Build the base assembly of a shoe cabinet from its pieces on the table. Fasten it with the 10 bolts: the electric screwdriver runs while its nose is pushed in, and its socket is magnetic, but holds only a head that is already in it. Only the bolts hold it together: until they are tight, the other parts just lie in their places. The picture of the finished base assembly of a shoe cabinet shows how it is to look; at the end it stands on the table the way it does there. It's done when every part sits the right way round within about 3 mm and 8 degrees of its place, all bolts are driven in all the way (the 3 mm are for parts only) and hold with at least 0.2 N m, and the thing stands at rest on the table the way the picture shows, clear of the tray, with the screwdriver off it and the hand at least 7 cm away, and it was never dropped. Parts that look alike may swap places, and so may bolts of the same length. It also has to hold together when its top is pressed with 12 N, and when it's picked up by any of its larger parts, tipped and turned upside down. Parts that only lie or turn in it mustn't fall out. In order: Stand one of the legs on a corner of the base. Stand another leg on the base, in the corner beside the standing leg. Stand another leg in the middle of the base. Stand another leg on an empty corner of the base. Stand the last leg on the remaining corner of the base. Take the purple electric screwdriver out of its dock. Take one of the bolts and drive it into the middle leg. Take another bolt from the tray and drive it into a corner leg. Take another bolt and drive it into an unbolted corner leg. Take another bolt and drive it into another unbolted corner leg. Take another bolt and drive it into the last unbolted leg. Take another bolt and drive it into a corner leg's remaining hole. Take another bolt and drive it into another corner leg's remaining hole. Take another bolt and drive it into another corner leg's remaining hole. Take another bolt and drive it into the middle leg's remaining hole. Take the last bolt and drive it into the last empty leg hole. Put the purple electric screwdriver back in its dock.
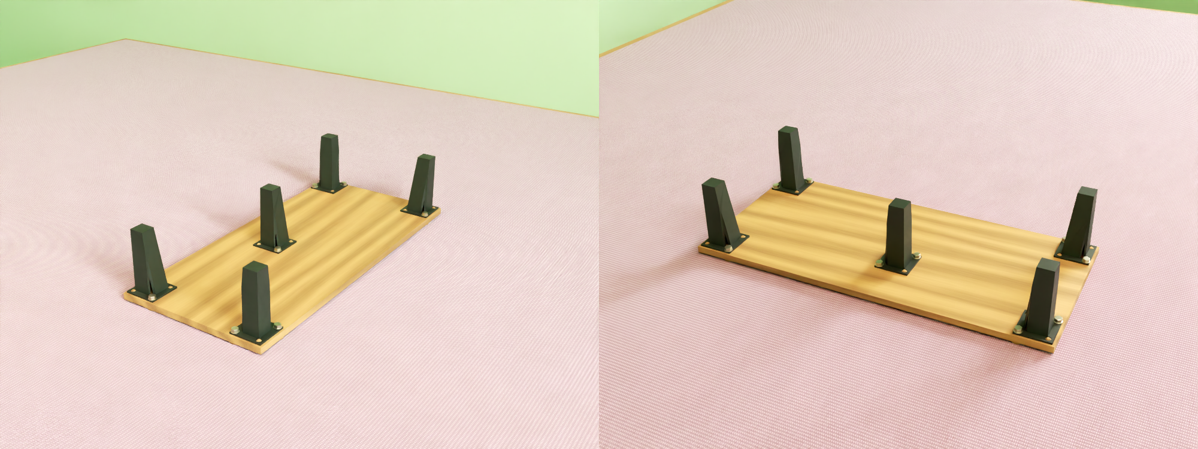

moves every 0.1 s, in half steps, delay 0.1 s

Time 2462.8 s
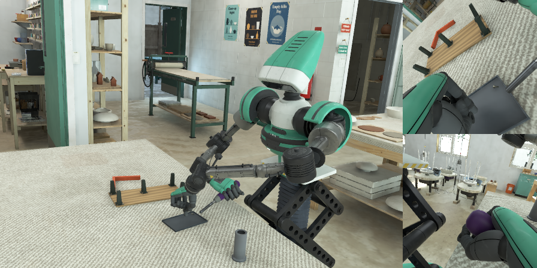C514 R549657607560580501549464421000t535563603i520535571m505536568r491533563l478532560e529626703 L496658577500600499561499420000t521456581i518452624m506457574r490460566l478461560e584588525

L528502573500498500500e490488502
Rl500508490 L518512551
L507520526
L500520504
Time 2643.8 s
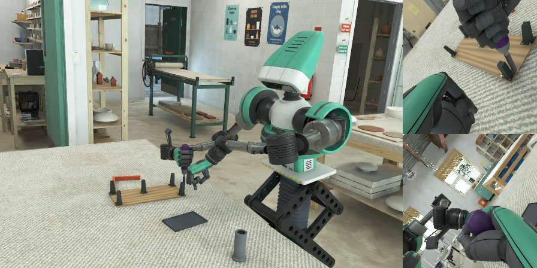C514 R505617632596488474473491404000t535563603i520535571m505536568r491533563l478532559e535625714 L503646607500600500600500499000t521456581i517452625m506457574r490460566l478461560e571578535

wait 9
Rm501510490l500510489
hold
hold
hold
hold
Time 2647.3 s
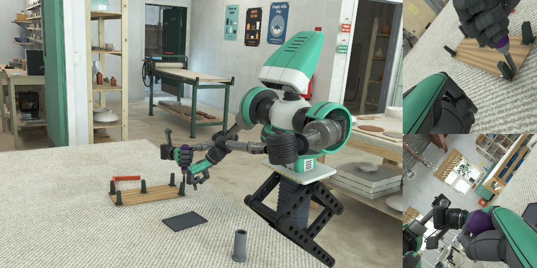C514 R505617632596488474473491404000t535563603i520535571m505536568r491533562l478532559e535625714 L503646607500600500600500499000t521456581i517452625m506457574r490460566l478461560e571578535

R498502496
R498502498l500510490
R500502498
Rm501509488
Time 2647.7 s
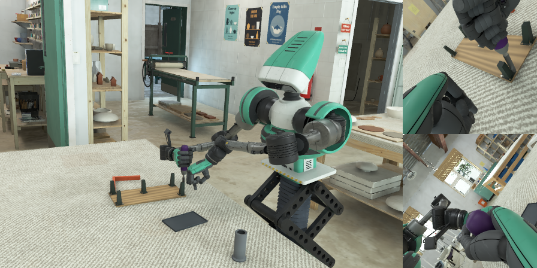C514 R504618632596488474473491404000t535563603i520535571m505536568r491533562l478532559e535625713 L503646607500600500600500499000t521456581i517452625m506457574r490460566l478461560e571578535

R502498500
hold
R500498502500500500500r499511493
R498498502
R498498500
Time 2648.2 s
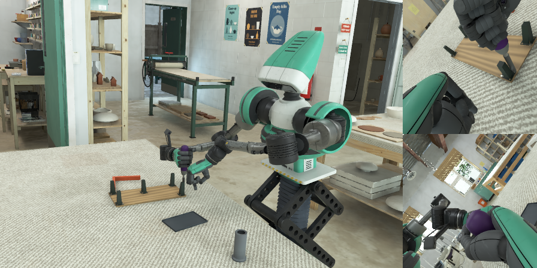C514 R504618632596488474473491404000t535563603i520535571m505536568r491533562l478532559e535625713 L503646607500600500600500499000t521456581i517452625m506457574r490460566l478461560e571578535

hold
R502498496
R504498498
hold
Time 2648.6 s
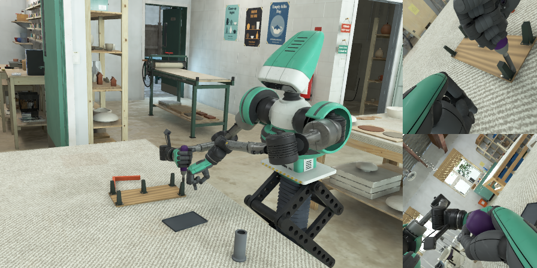C514 R504618632596488474473491404000t535563603i520535571m505536568r491533562l478532559e535625713 L503646607500600500600500499000t521456581i517452625m506457574r490460566l478461560e571578535

R504500502m502509489
R500500502
hold
R498500498
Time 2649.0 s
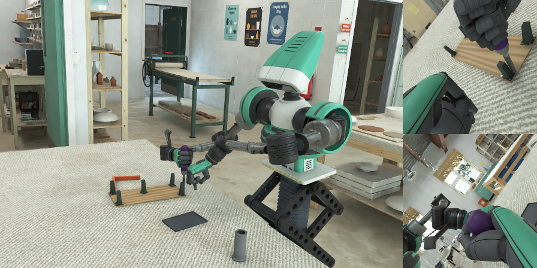C514 R504618632596488474473491404000t535563603i520535571m506536568r491533563l478532559e535625713 L503646607500600500600500499000t521456581i517452625m506457574r490460566l478461560e571578535

hold
R502500498m501509489
hold
R502500502
hold
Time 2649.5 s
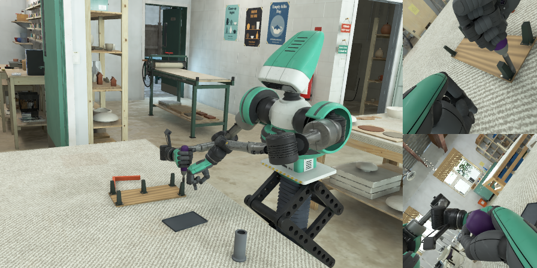C514 R504618632596489474473491404000t535563603i520535571m506536568r491533563l478532559e535625713 L503646607500600500600500499000t521456581i517452625m506457574r490460566l478461560e571578535

R500500502
hold
hold
R500500498
R502502498
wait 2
